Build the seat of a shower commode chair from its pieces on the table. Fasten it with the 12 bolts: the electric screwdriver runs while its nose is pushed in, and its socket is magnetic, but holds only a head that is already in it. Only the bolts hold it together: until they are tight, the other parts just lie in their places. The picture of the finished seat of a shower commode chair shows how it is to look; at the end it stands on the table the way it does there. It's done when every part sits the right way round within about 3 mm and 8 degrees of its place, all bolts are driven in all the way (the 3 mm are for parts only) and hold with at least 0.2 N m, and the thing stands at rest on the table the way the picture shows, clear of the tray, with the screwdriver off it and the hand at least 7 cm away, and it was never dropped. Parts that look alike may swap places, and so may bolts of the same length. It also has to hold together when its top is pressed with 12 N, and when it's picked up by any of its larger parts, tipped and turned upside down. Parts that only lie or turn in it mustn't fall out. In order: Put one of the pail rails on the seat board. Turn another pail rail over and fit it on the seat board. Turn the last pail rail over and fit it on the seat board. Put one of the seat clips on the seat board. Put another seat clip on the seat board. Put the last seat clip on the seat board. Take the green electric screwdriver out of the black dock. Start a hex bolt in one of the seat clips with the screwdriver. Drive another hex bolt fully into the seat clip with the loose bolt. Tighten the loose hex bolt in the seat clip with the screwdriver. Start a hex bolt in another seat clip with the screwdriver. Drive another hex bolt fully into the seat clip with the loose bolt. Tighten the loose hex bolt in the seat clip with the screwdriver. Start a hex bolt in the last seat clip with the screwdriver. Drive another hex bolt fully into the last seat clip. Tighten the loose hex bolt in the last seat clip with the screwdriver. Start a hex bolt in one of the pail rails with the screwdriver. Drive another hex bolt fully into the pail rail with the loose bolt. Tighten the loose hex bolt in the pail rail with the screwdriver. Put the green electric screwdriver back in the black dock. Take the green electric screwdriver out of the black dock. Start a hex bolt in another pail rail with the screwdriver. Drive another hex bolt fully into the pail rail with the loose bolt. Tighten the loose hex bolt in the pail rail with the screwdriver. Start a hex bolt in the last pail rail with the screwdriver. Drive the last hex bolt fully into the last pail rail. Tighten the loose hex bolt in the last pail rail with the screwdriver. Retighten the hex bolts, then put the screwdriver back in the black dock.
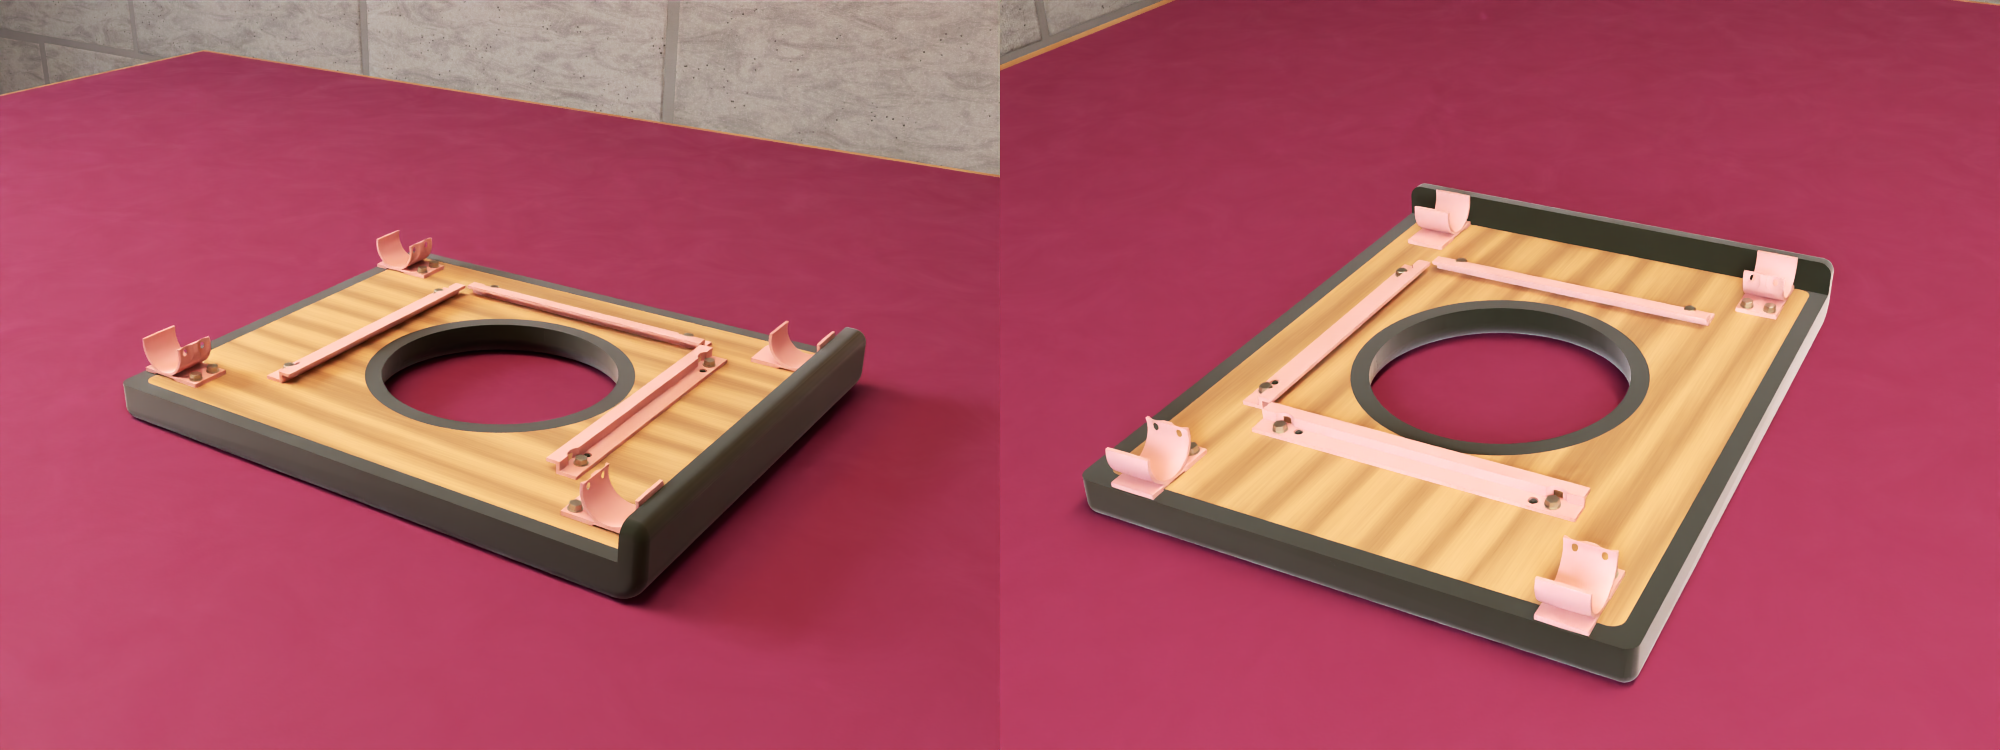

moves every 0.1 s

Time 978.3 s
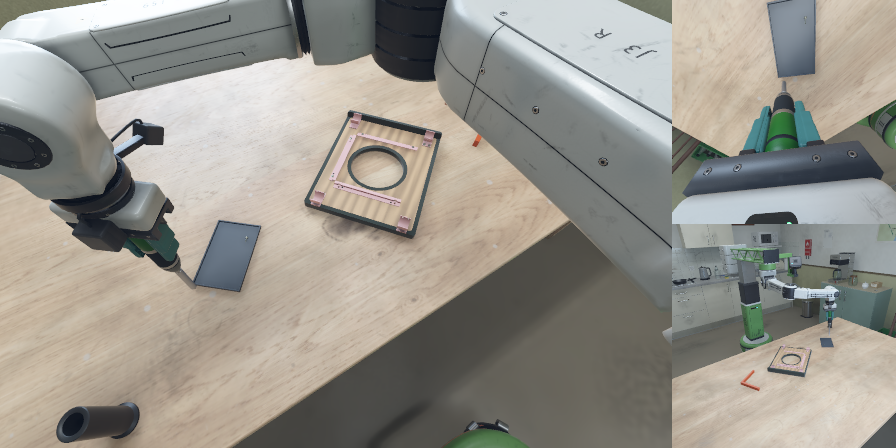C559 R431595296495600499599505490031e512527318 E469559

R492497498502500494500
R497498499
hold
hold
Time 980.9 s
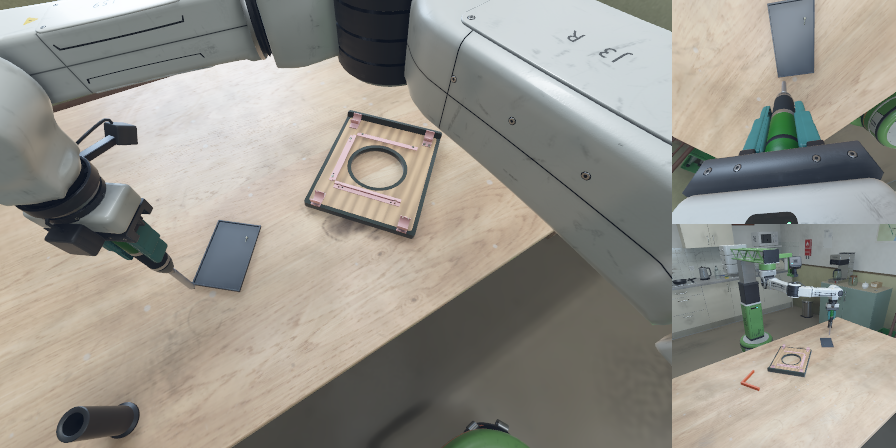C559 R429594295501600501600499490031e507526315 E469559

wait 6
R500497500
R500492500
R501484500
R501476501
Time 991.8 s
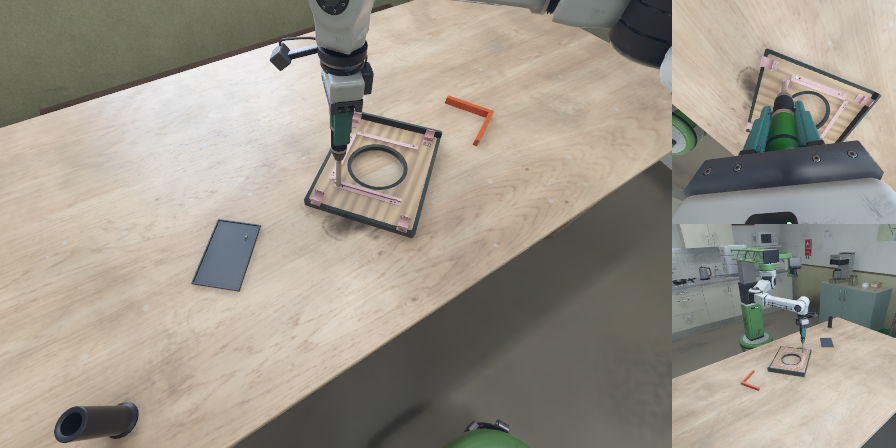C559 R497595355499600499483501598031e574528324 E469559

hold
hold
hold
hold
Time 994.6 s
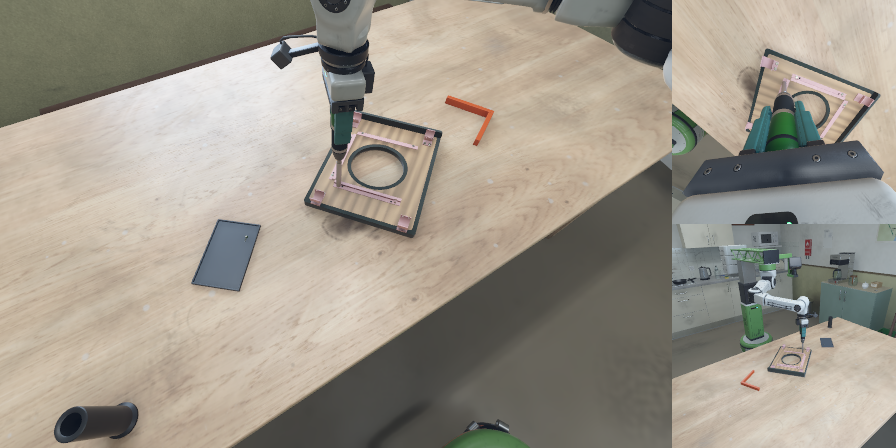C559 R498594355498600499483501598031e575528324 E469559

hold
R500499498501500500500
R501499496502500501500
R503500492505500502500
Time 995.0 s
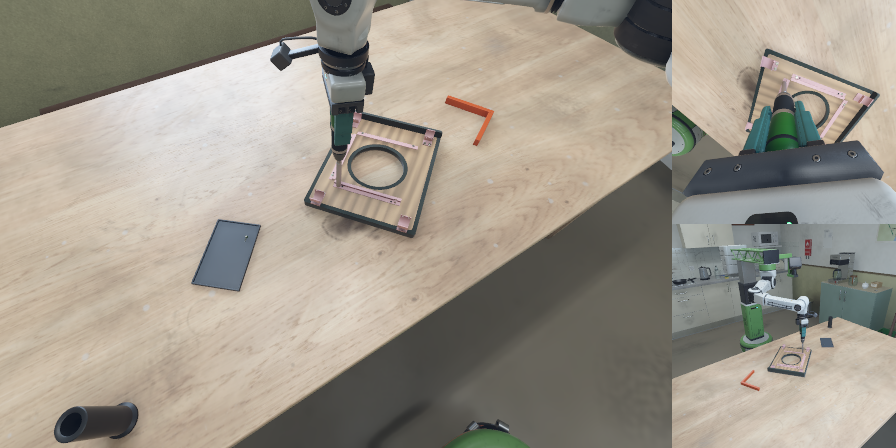C559 R498595354498600501483499598031e576528324 E469559

R506501486510500505500
R509503479515500507500
R512505475519500509500
R512507473520500509500
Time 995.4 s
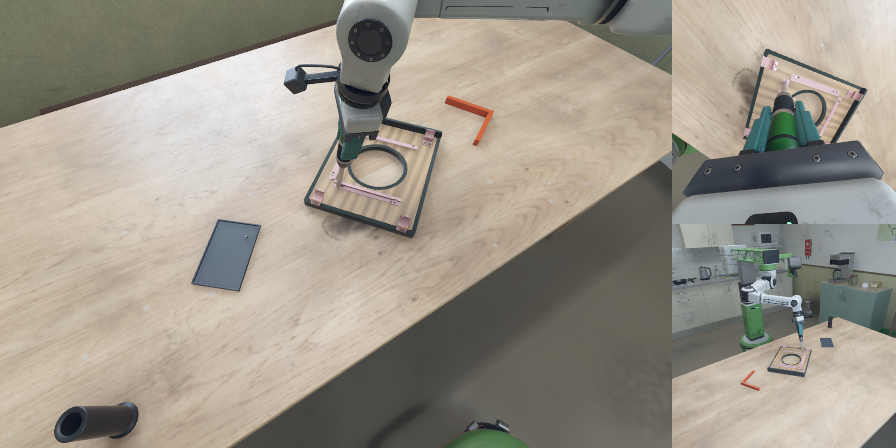C559 R501596346488597523484475596031e589526319 E469559

R511509475518500508500
R508507480514500506500
R506503487508500504500
R503497494504500502500
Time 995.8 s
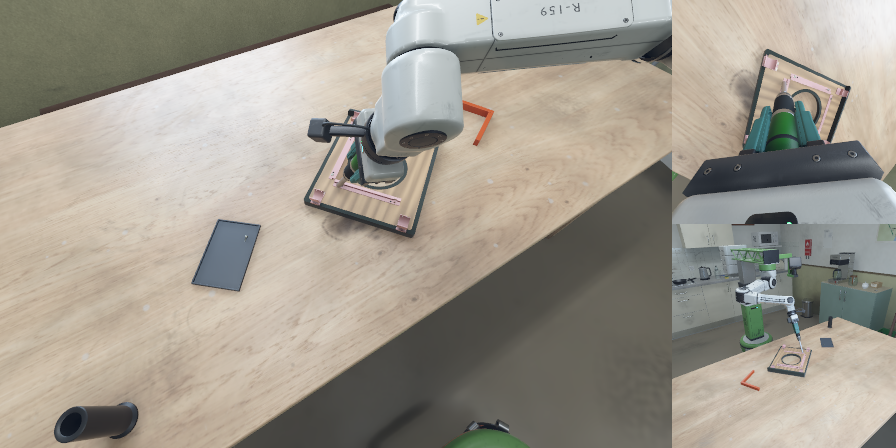C559 R505598338479588544487453588031e598528314 E469559

R502490498
R501486500
R500488501
R499488500
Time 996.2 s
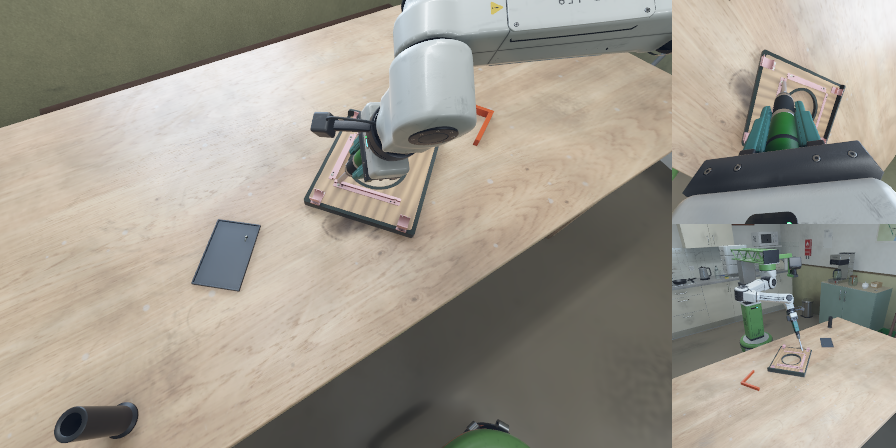C559 R505594337479587545488452587031e599526314 E469559

R498484500500499499500
R493482498500494496500
R485485497500488492500
R476489495499481489500
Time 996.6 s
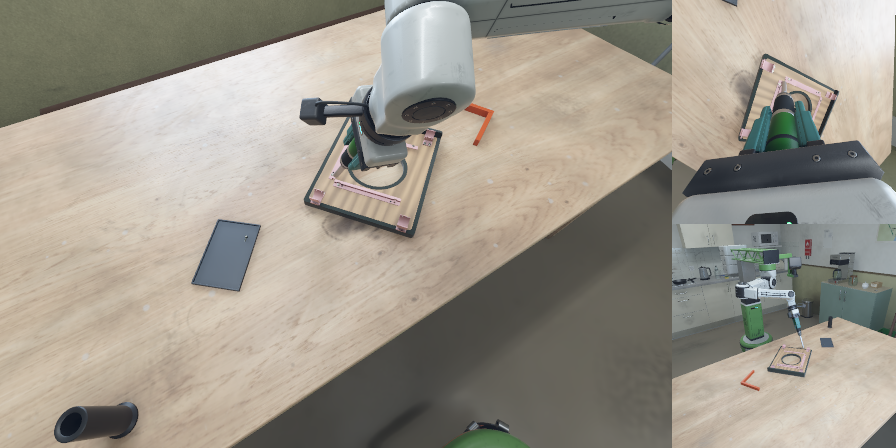C559 R502588337480588543477454586031e595520316 E469559

R469491493498474486500
R464493492497470484500e456486516
R461494492497468484500
R460495493497467485500
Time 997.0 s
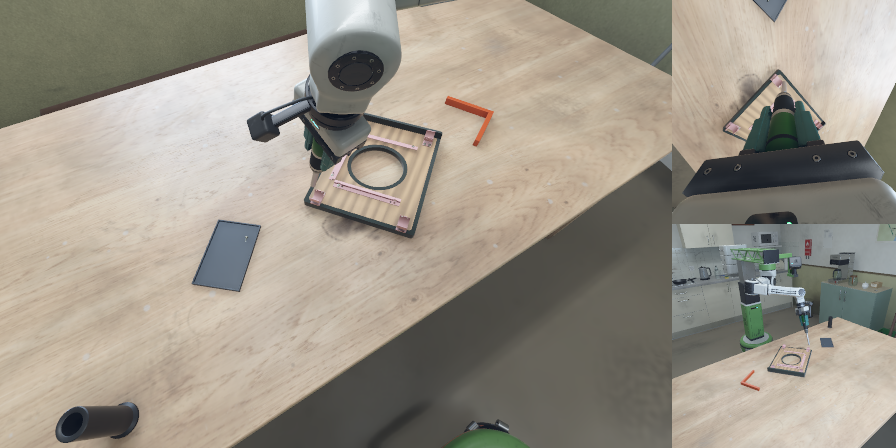C559 R487586334485594531435467569031e577514323 E469559

R461494493496467487500
R461494494495466488500
R461495494495466489500
R461496494495466490500
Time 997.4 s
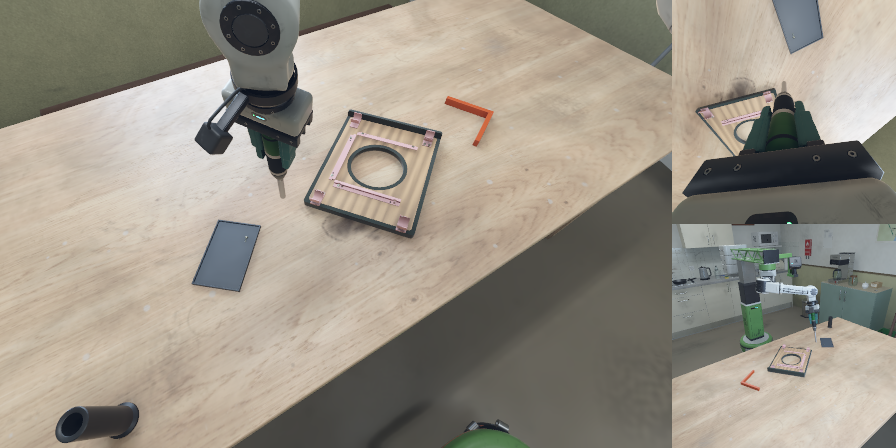C559 R470584331491598518406486530031e557513326 E469559

R462497495495465491500
R463497495494465492500
R464499495493466493500
R468502496494470495500
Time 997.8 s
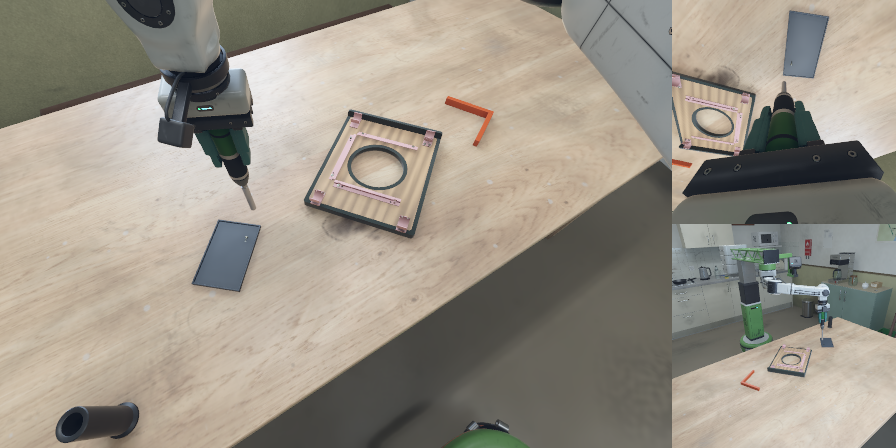C559 R454584329497600505402498480031e538516325 E469559

R475508497495477497500
R484515498497485498500
R492522499499493499500
R497522500
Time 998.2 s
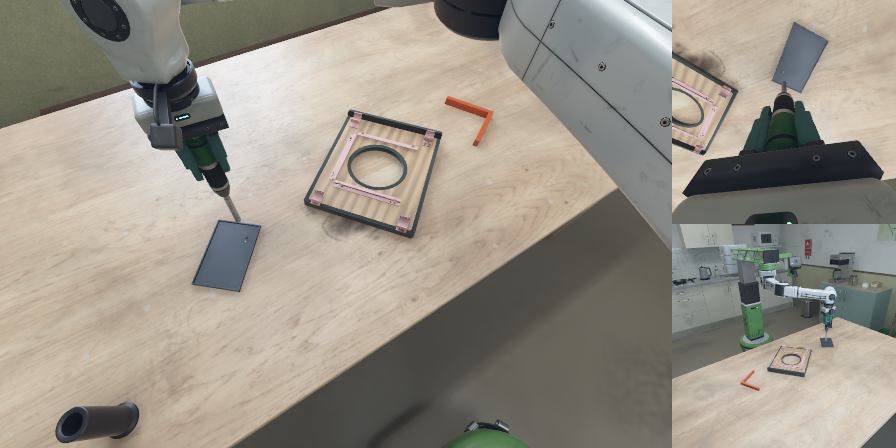C559 R447590328500600499410500457031e528522324 E469559

R500516500
R500509500
hold
R500499500500499500500
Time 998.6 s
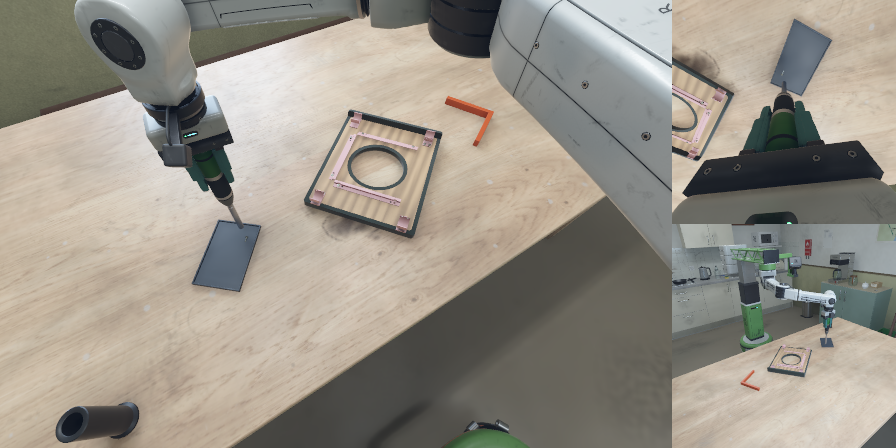C559 R447595328500600499410500457031e528525324 E469559

hold
hold
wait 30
R501500499
R502502496
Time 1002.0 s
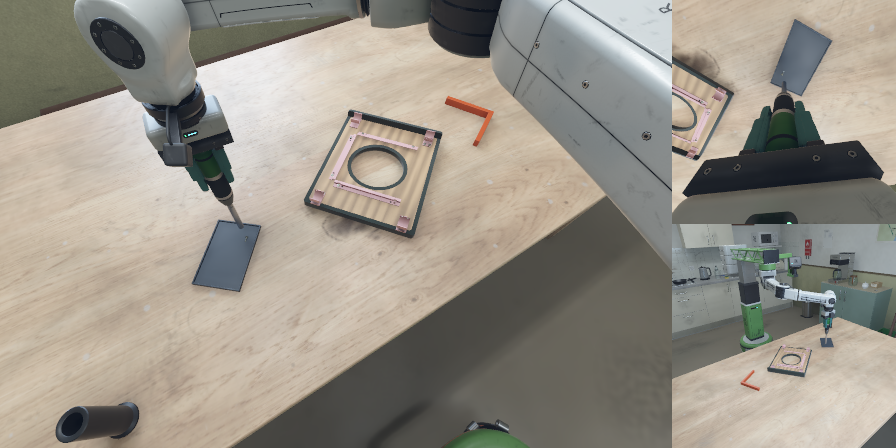C559 R447595328500600499410500457031e528524324 E469559

R504504493
R505505490
R504505491
R502505495
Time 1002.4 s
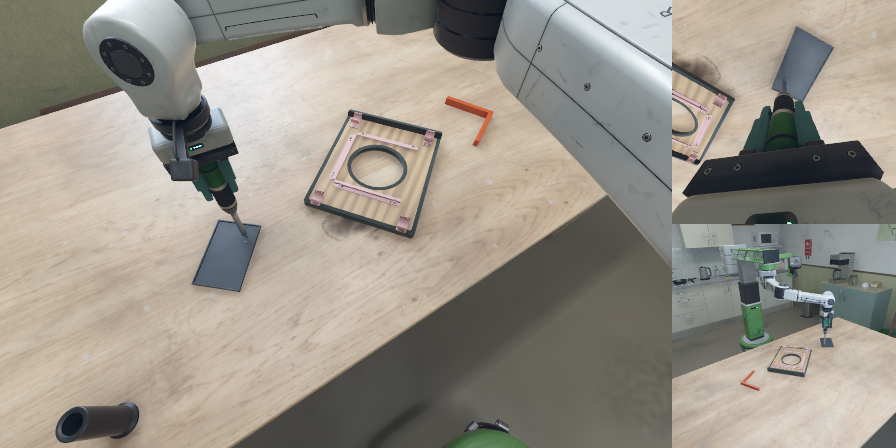C559 R448598324500600499410500457031e530525324 E469559

R501504499
R501502500499501500500
R499502498499503500500
R497501496500506500500
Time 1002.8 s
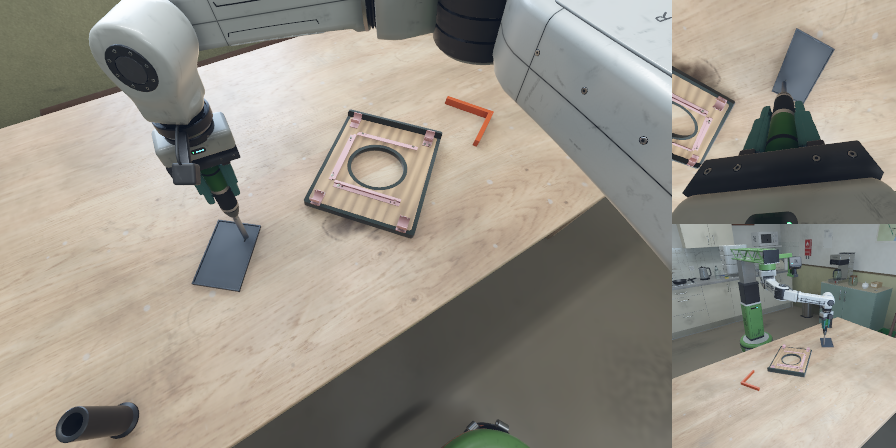C559 R448599324501600498409500458031e529526324 E469559

R495500493500510500500
R494500490500515500500
R493500488500518500500
R492500486500519500500
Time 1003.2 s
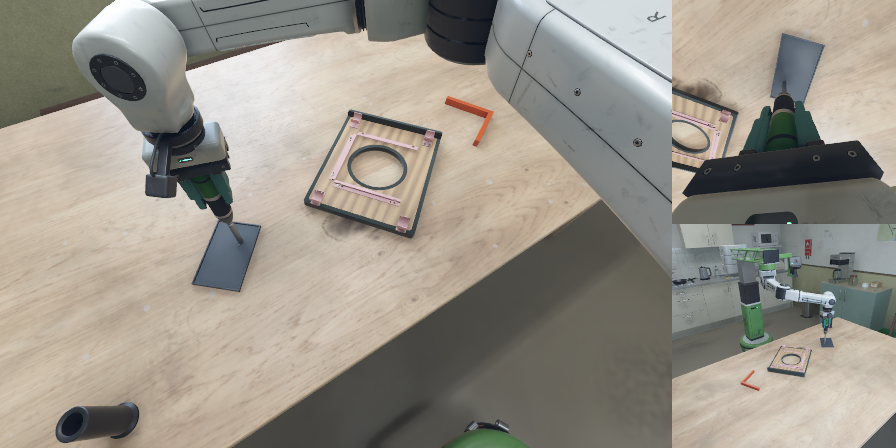C559 R446599320501600499403500477031e527526323 E469559

R491499486500519500500
R491499486499520501500
R491499486499520501500
R491499486500520500500
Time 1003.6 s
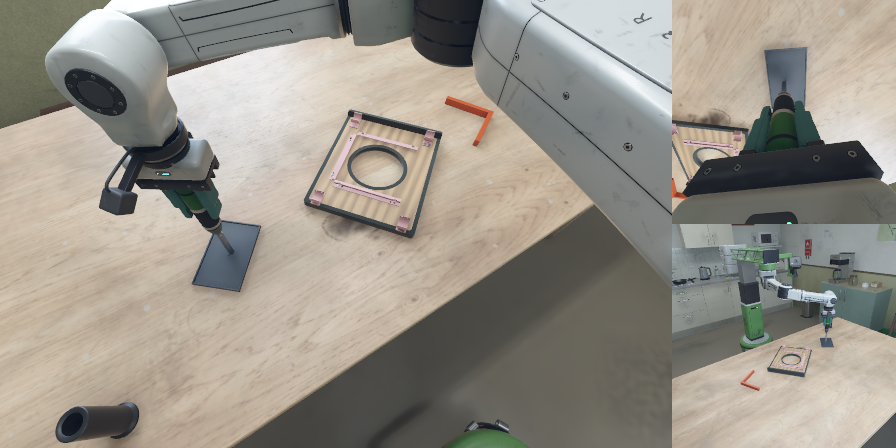C559 R442599315500600498400500507031e523526322 E469559

R490499486500519500500
R491500486500519500500
R492499486500520500500
R492499486500520500500e492503497
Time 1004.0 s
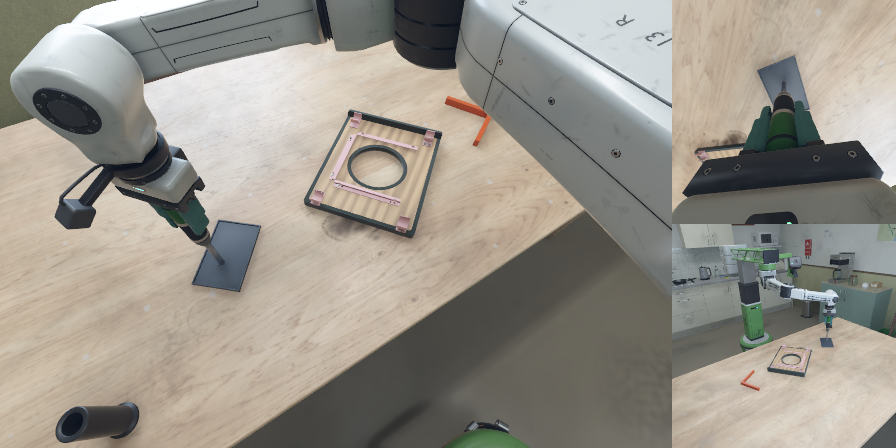C559 R438599309500600499406501535031e519525321 E469559

R492499486500519500500
R493499487500519500500
R493499487499517501500
R494499490500514500500
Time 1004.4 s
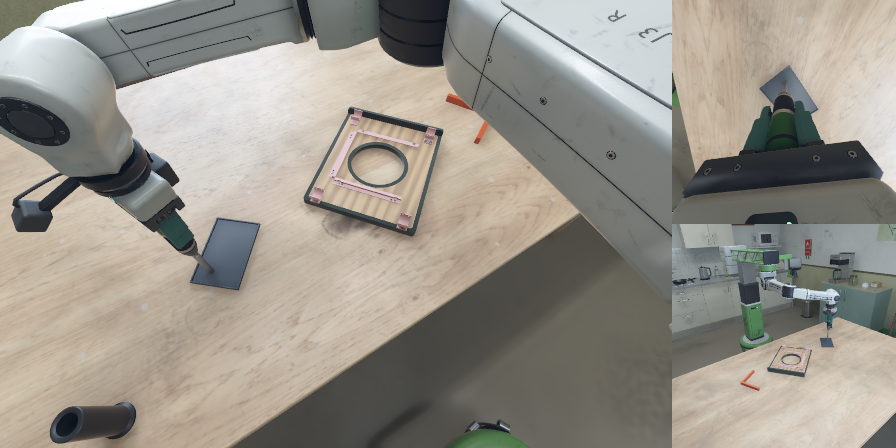C559 R440599305500600499420500559031e521527321 E469559

R495499493500509500500
R495499496500505500500
R495499497
R493499497
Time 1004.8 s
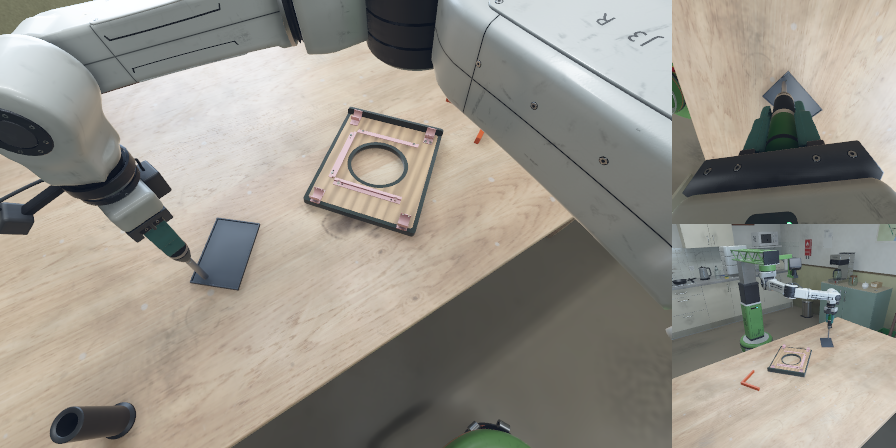C559 R438600302500600499425501567031e518527319 E469559

R492499497
R492499497
R494499497
R497499499
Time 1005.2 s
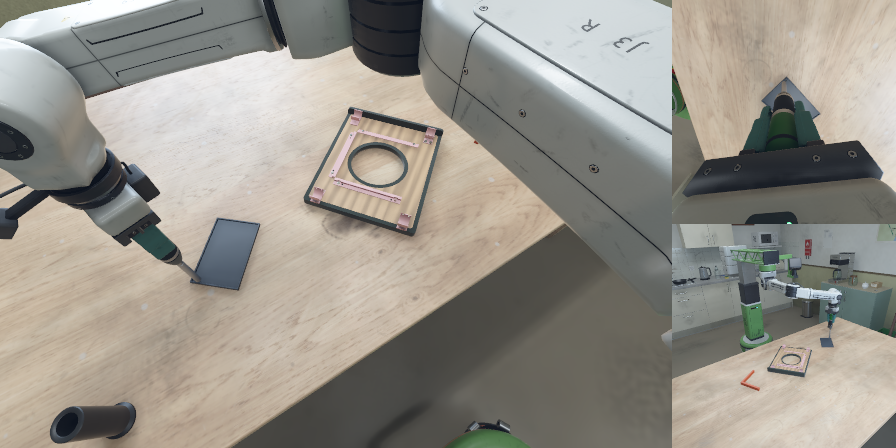C559 R435600301500600499425501567031e515527318 E469559

R499497500
R501494501
R503490504
R507489508
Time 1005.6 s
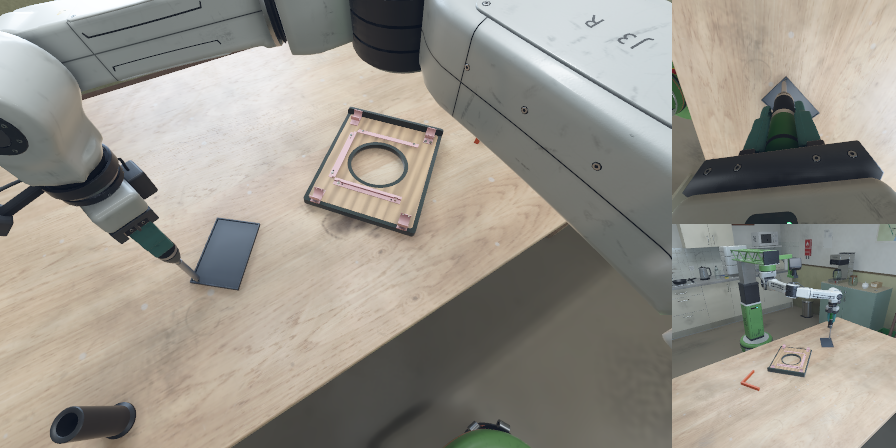C559 R435598302500600499425501566031e516526318 E469559

R508490508
R506492506
R503495504
hold
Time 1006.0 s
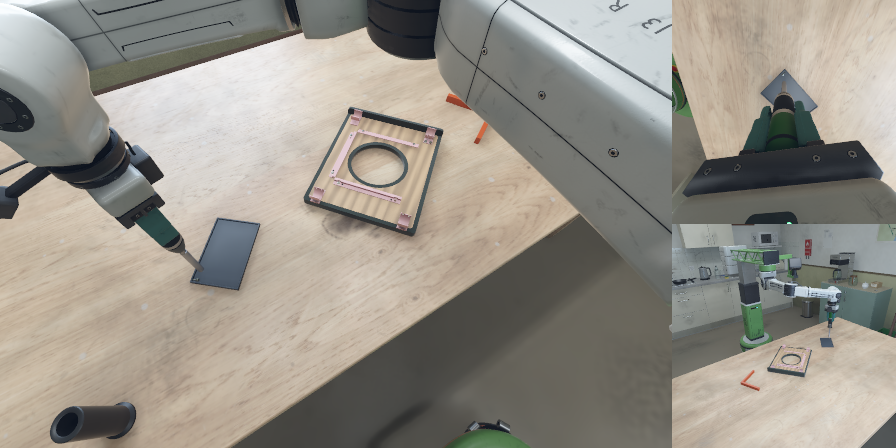C559 R438595305500600499425501566031e519524320 E469559

hold
hold
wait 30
R503499500500500503500
R508500500499501507500
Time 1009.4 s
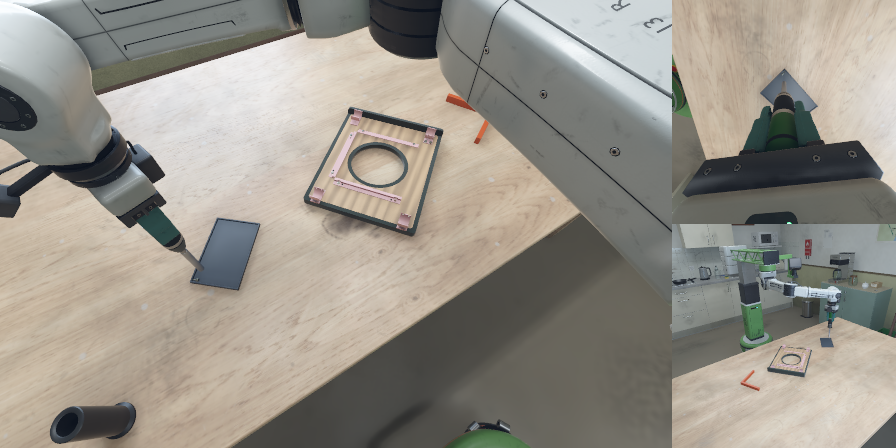C559 R438595305498600499425499566031e520524320 E469559

R519503502497501514500
R531507503496502523500
R539513503494502530500
R540519501493502534500
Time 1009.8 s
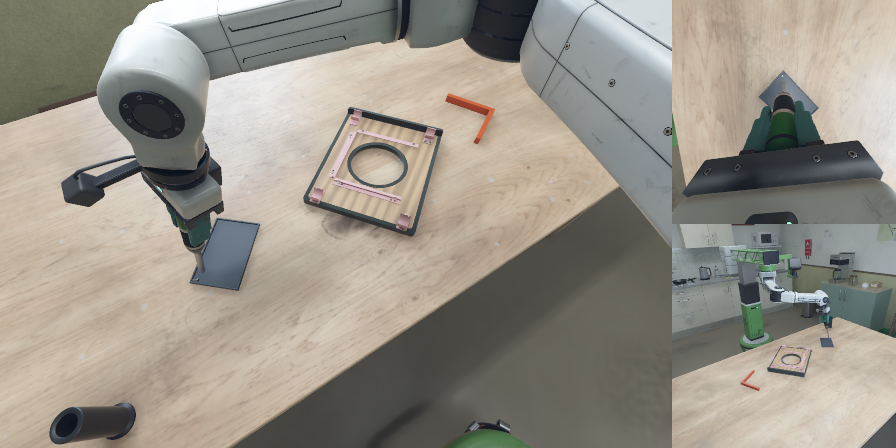C560 R448599304468595494430480568030e547532327 E469559

R538524500492501535500
R536528499492501535500
R532529499493502532500
R524526500494502526500
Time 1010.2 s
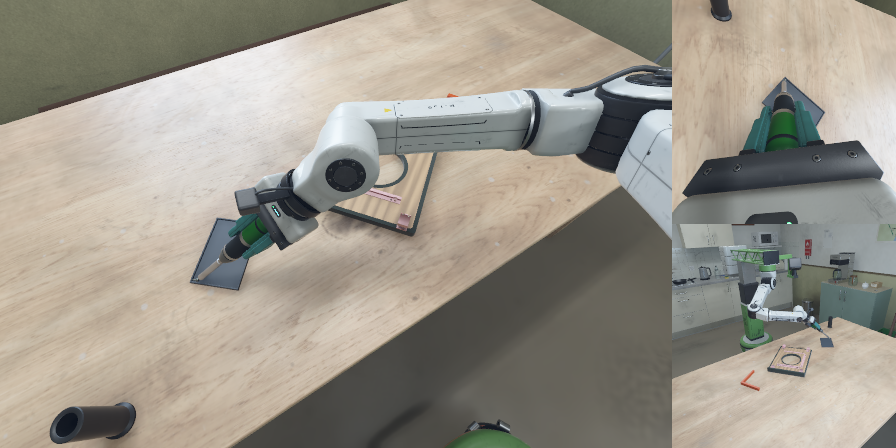C559 R464610306426566487448457574031e590563314 E469559

R515520500496501518500
R506514500498500510500
R501508500500500504500
R500505500
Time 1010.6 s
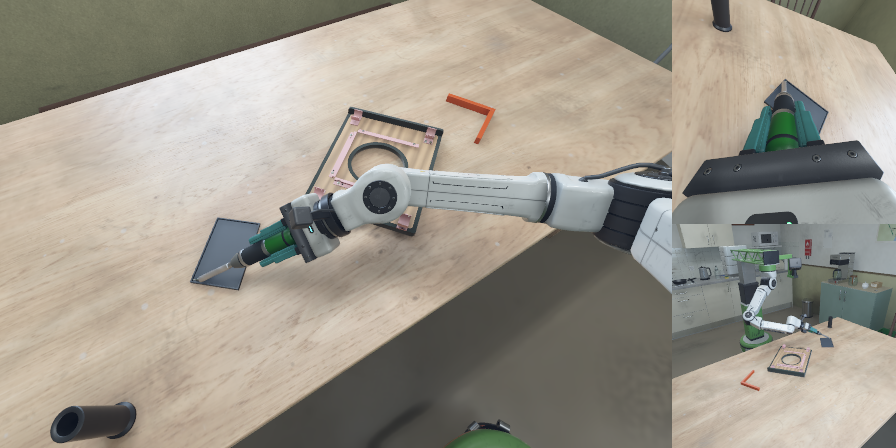C559 R468617306416552485457451576031e599579300 E469559

R500502499
R498500499
R497500499
R496500499
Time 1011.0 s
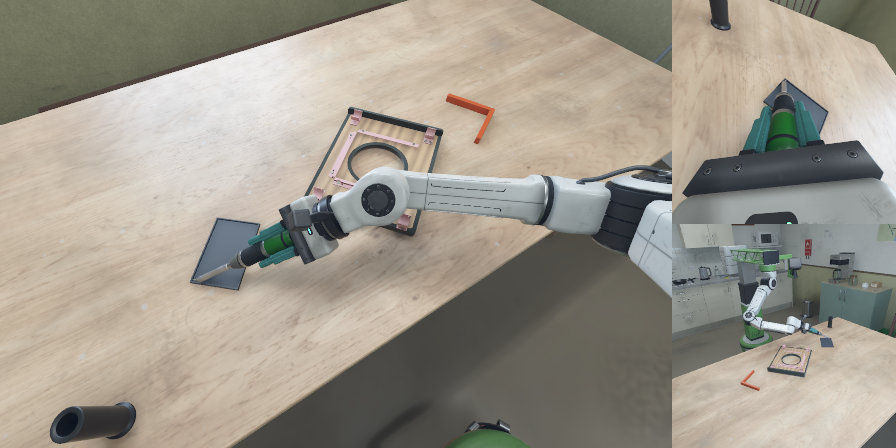C559 R467617306415551486458451576031e598580300 E469559

R496500498499500500500
R496500498498500500500
R497499498495502499500
R497499498488506498500
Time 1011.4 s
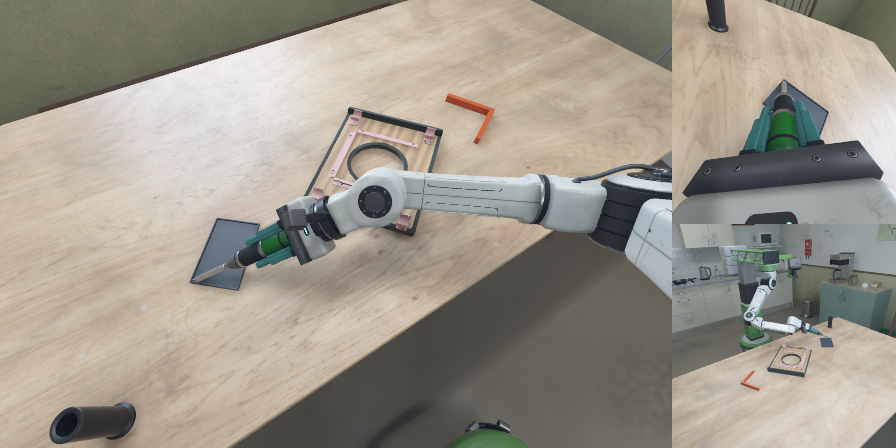C560 R465618305415551486458453578031e596579300 E469559

R497500498481511497500
R497500498474515496500
R498500498470518496500
R498500498468519496500
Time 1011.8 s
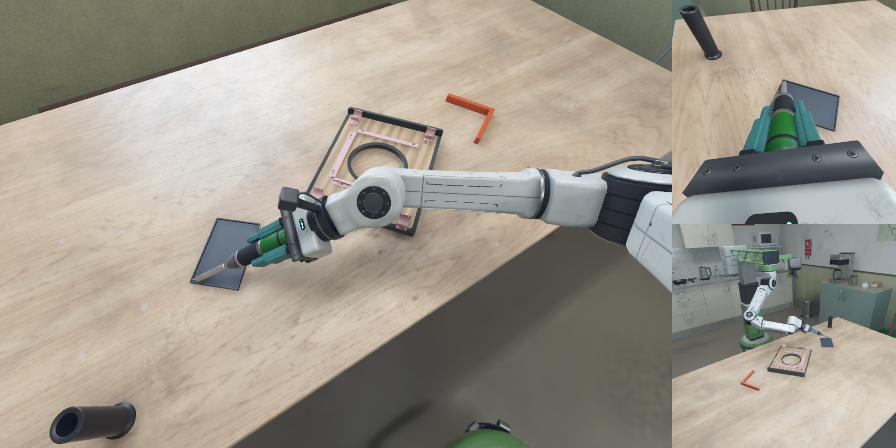C560 R465618305416552486475485596031e596578302 E469559

R498500498467519495500e498501500
R498500499466519495500
R498500498467520495500
R498500498467520495500
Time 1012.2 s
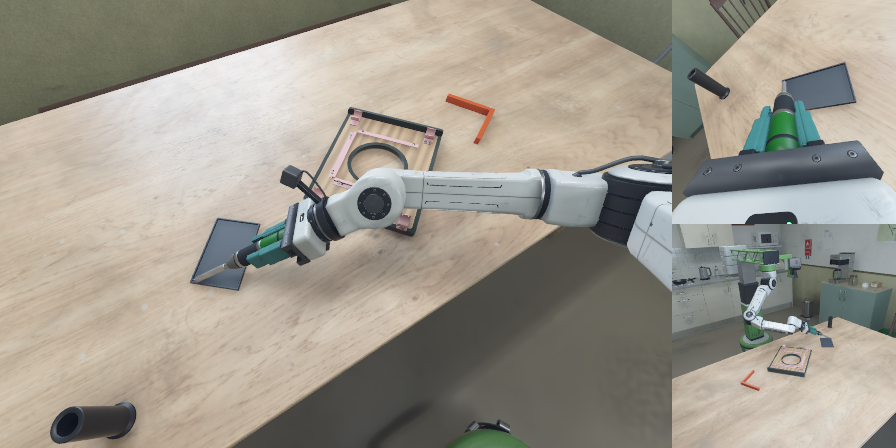C559 R466618306415551487505532594031e597577303 E469559

R498500498467520495500
R498500498467520495500
R498500498467519495500
R498500499467519495500
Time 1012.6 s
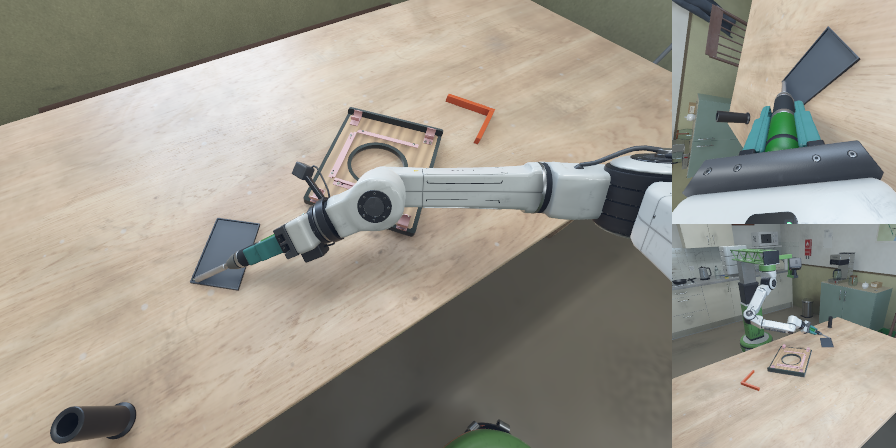C559 R466618306415552488533569564031e597575304 E469559

R498500498467519495500e497498503
R498499498467520494500e497498504
R498498498468519495500
R497498499471517495500
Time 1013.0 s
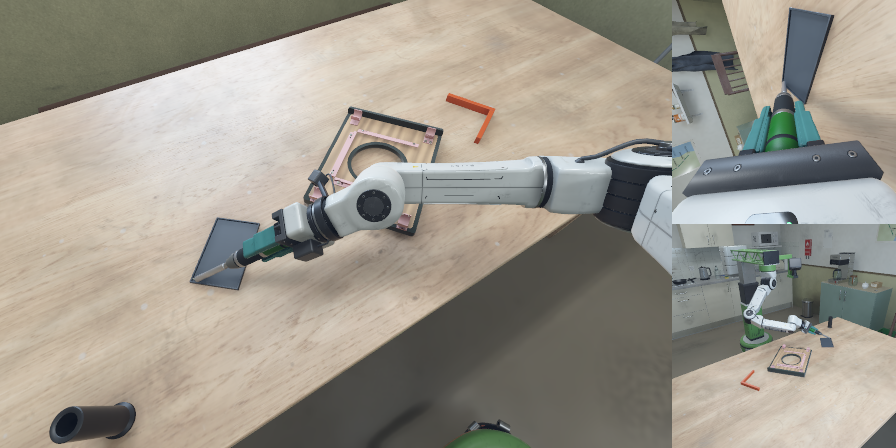C559 R466617306416552488551585514031e597574306 E469559

R497498499475514496500
R497498499483510498500
R498497498490506499500
R500495499
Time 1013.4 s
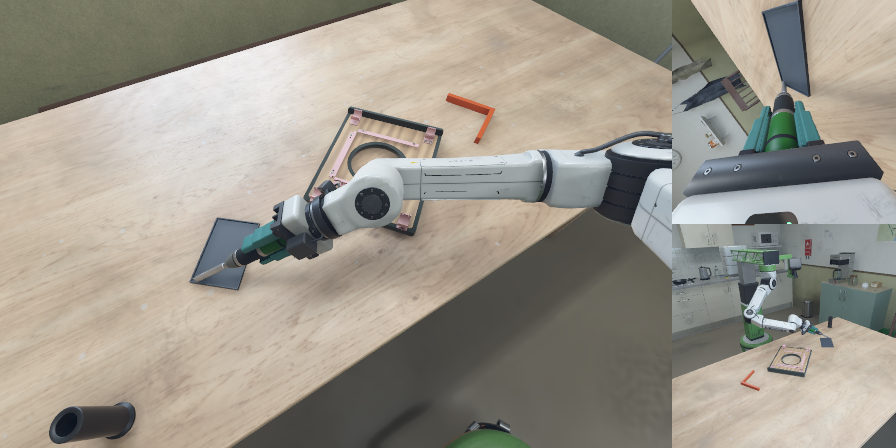C559 R466617306417554488555582484031e596571307 E469559

R499490498499500497500
R495482497500499490500
R488474495502499482500
R479470492504500474500
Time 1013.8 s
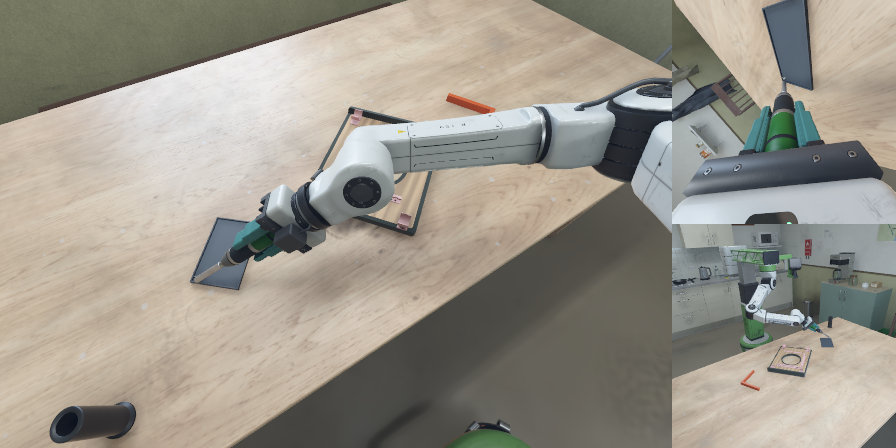C559 R464610305425565488567573484031e588557318 E469559

R470469489506500469500e414433536
R462472488507500467500e401455520
R458477488506500467500e394473503
R458482488505500467500
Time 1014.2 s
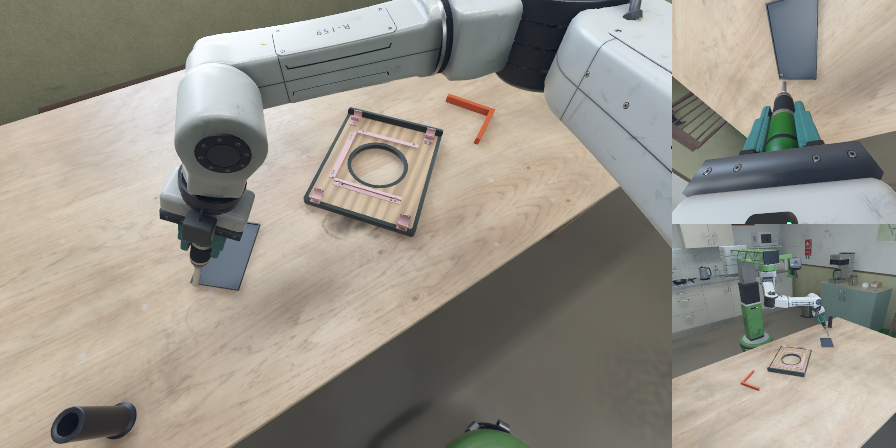C559 R449600300464593495593536489031e548537327 E469559

R459485489505500469500
R467489491505500477500
R479494494503500485500
R491498498501500493500
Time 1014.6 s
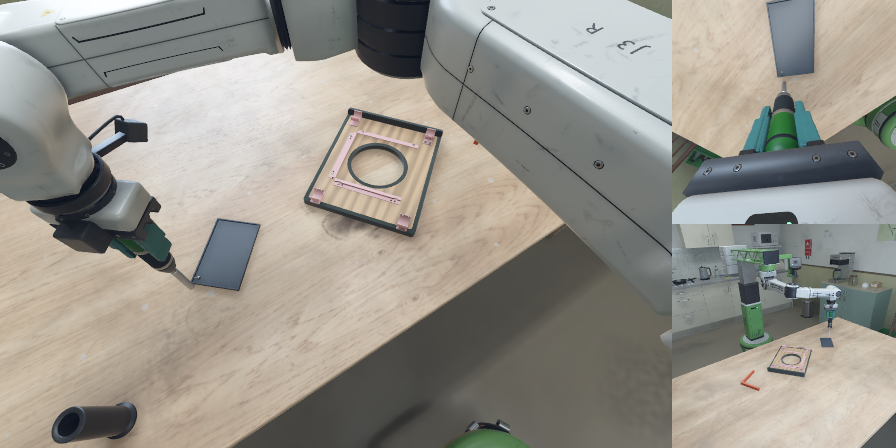C559 R436596296499600501600501490031e515528318 E469559

hold
hold
hold
hold
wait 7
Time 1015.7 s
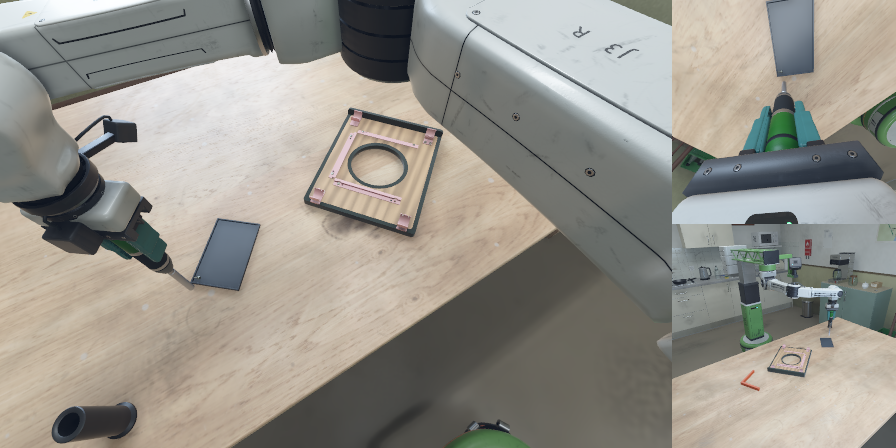C559 R429593295500600500600500491031e508525316 E469559

hold
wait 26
R500498500500497500500
R500498501500493500500
R501498502500485500500
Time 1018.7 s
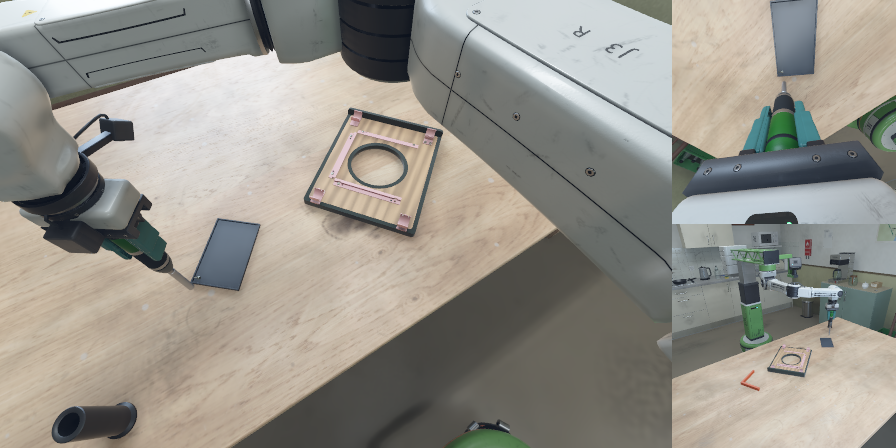C559 R429593295500600500600500498031e508525316 E469559

R502499503501477500500
R503499504501471500500
R503498504500467500500
R502498505500466500500
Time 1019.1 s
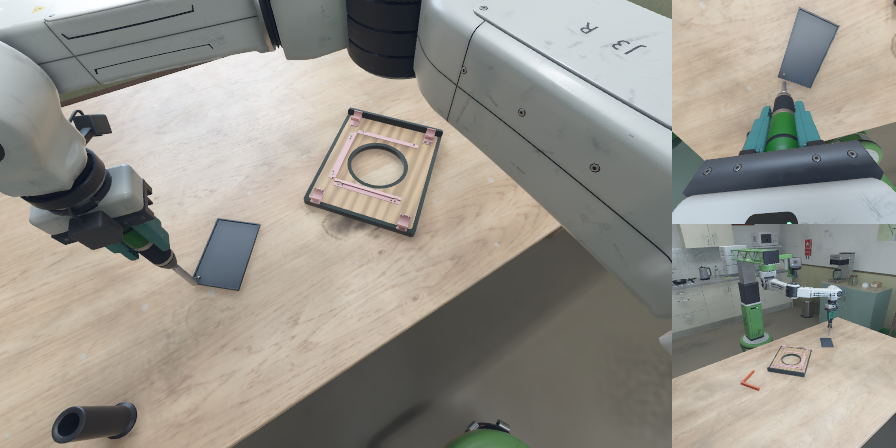C559 R431593297500600501591500541031e509525316 E469559

R502498504500465500500
R502499505500465500500
R503498505500465500500
R503498504500465500500
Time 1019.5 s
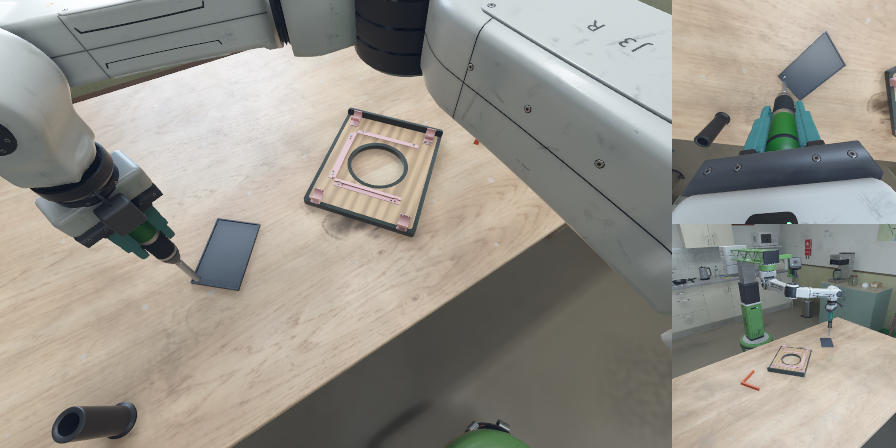C559 R437595300500600501559500581031e516527319 E469559

R503498503500465500500
R503499504500465500500e505505502
R503499504500465500500
R503498504500465500500
